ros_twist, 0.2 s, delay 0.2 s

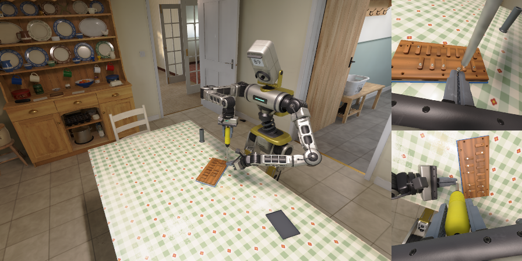R 395 25 296, 1 1 -100, 57 -82 0, 32. L 393 38 88, 26 -82 -51, -95 -31 1, 2. Base. Camera 1137 885 936, -46 -76 -47, -84 54 -5

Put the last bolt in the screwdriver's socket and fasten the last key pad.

right_twist: {linear: {x: 0.005, y: 0.005, z: -0.020}, angular: {x: 0.01, y: 0.00, z: -0.35}}
right_gripper: {position: 0.000}
left_twist: {linear: {x: 0.001, y: 0.000, z: 0.005}, angular: {x: 0.00, y: 0.00, z: 0.00}}
left_gripper: {position: 0.000}
cmd_vel: {linear: {x: 0.000, y: 0.000}, angular: {z: 0.00}}
